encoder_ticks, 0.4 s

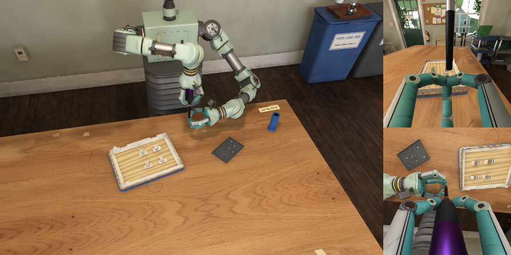R joints 118 7 -103 78 -95 108 -36, 502 11 296, -1 -2 -100, -37 -93 3, 24, tips 0 -21 144, 17 10 144, -17 10 144. L joints 38 35 -45 99 -73 50 -139, 506 9 154, 14 -99 -7, -85 -16 50, 0, tips 0 8 131, 7 -4 131, -6 -4 131. Torso joints 298. Base. Camera 1464 -190 1165, -67 15 -73, 20 98 2
3394,2126,876,2933,962,3277,1641,24,0,-21,144,17,10,144,-17,10,144,2484,2448,1540,3172,1216,2617,462,0,0,8,131,7,-4,131,-6,-4,131,298,0,0,2048

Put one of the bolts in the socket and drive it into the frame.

3399,2127,879,2939,964,3281,1644,10,2,2,131,-15,-12,116,9,-3,127,2484,2448,1540,3172,1216,2617,462,0,0,6,130,5,-3,129,-4,-2,129,299,0,0,2048
